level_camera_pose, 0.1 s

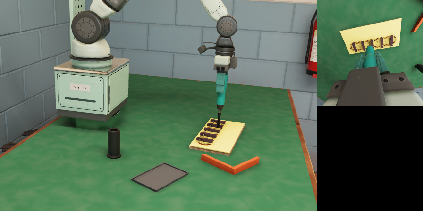R 243 366 1380, 0 100 0, -36 0 -93, 34. Camera 552, 1 31 95, 100 -4 0
R561592595500600500464500407034

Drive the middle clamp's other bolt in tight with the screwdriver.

R562591593501600500464500407000
